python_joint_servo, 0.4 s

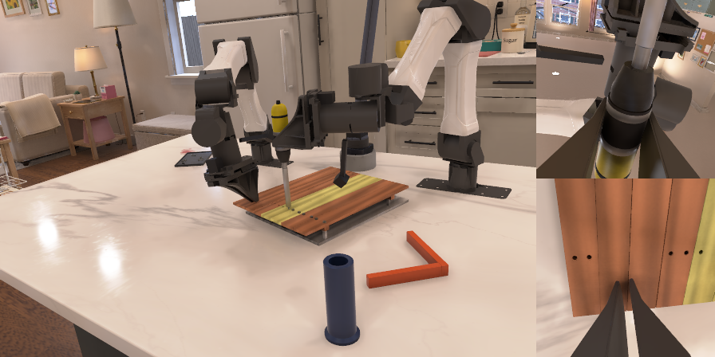R joints 30 42 63 69 80 31, 413 -38 53, 0 20 -98, 1 98 20, 8. L joints 17 1 136 -46 35 -1, 410 47 184, 31 -95 -1, 95 31 0, 31. Camera 1110 585 411, -73 -60 -32, -61 79 -10
right.servo_j([0.520, 0.739, 1.097, 1.203, 1.396, 0.534])
right.gripper.move(0.008)
left.servo_j([0.298, 0.023, 2.367, -0.803, 0.615, -0.014])
left.gripper.move(0.031)

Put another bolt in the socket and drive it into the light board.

left.servo_j([0.298, 0.023, 2.366, -0.802, 0.615, -0.015])
left.gripper.move(0.026)
